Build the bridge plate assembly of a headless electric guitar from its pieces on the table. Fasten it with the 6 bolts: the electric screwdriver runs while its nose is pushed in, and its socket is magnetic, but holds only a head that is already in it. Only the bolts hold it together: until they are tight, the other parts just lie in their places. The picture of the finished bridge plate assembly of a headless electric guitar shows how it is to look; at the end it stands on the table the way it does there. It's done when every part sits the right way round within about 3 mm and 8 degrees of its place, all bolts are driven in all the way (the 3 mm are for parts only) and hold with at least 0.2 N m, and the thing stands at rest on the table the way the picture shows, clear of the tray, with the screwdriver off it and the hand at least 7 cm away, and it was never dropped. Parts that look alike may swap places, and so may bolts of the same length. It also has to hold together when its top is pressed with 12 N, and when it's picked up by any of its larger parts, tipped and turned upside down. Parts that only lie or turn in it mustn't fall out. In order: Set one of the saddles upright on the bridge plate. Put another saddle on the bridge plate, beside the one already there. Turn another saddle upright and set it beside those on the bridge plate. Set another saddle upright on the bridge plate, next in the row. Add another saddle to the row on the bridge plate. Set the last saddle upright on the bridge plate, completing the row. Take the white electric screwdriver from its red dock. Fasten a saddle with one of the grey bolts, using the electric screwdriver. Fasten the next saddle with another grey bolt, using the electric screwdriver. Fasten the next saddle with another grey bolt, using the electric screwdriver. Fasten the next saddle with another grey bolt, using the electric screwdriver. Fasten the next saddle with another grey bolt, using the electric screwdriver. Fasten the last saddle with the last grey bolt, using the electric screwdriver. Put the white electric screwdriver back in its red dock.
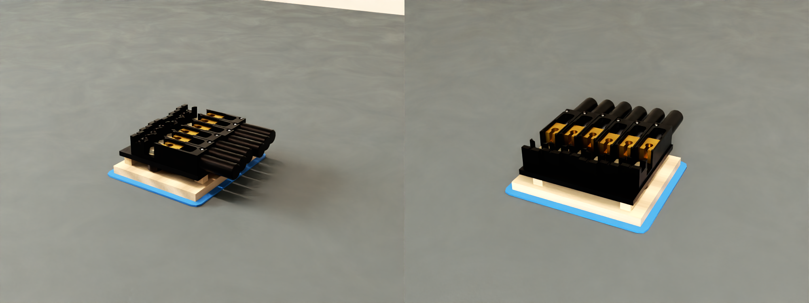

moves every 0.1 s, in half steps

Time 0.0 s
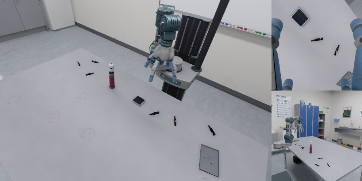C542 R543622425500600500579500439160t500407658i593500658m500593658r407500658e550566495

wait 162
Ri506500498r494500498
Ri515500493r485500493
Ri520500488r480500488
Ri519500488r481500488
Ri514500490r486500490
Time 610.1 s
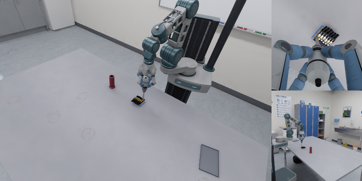C542 R527654435500600500428500570026t500477655i524500655m500522654r477500654e573551476

R501494499i464496476m503471482r533496479
Ri464496476m503471482r533496479
R500494500i464496476m503471482r533496479
Ri464496476m503471482r533496479
R500496500i464496476m503471482r533496479
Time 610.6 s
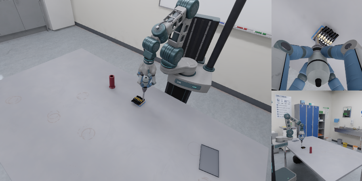C542 R527654435500600500428500570026t500477655i524500655m500522654r477500654e573551476

R500494500i464496476m503471482r533496479
R500494500i464496476m503471482r533496479
Ri464496476m503471482r533496479
Ri464496476m503471482r533496479
Ri464496476m503471482r533496479
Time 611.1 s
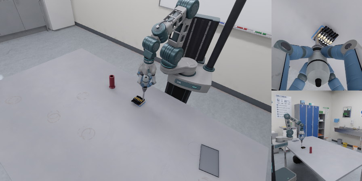C542 R527653435500600500428500570026t500477655i524500655m500522654r477500654e574551477

Ri464496476m503471482r533496479
Ri464496476m503471482r533496479
Ri464496476m503471482r533496479
Ri464496476m503471482r533496479
Ri464496476m503471482r533496479
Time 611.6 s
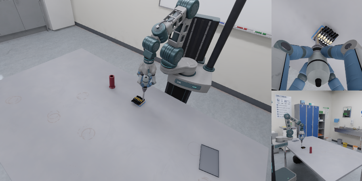C542 R527653435500600500428500570026t500477655i524500655m500522654r477500654e574551477

Ri464496476m503471482r533496479
Ri464496476m503471482r533496479
Ri464496476m503471482r533496479
Ri464496476m503471482r533496479
Ri464496476m503471482r533496479
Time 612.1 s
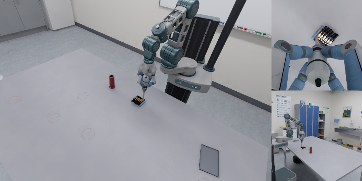C542 R527653435500600500428500570026t500477655i524500655m500522654r477500654e574551477

Ri464496476m503471482r533496479
Ri464496476m503471482r533496479
Ri464496476m503471482r533496479
Ri464496476m503471482r533496479
Ri464496476m503471482r533496479
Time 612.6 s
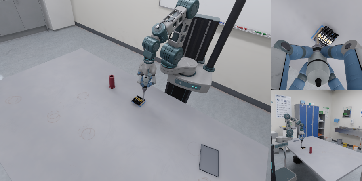C542 R527653435500600500428500570026t500477655i524500655m500522654r477500654e574551477

Ri464496476m503471482r533496479
Ri464496476m503471482r533496479
Ri464496476m503471482r533496479
Ri464496476m503471482r533496479
Ri464496476m503471482r533496479
